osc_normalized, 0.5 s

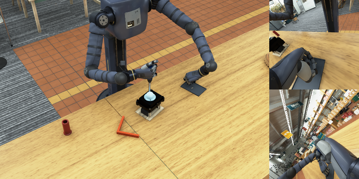R 527 -141 324, -24 96 12, 97 22 13, 0, tips 68 94 79, 21 38 76, 6 30 66, -11 29 65, -28 40 74. L 537 168 15, -17 12 -98, 62 78 -1, 0, tips 18 -40 106, 19 -54 107, 7 -44 66, -10 -42 59, -21 -41 54. Base. Camera 1607 -1094 1415, -60 44 -67, 60 80 -1

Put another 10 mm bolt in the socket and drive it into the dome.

[0.000, 0.000, 0.000, 0.000, 0.000, 0.000, 1.00, 0.000, 0.000, 0.000, 0.000, 0.000, 0.000, 0.000, 0.000, 0.000, 0.000, 0.000, 0.000, 0.000, 0.000, 0.000, -0.004, 0.004, 0.019, 0.000, 0.000, 0.000, 1.00, 0.000, 0.000, 0.000, 0.000, 0.000, 0.000, 0.000, 0.000, 0.000, 0.000, 0.000, 0.000, 0.000, 0.000, 0.000, 0.000, 0.000, 0.000]
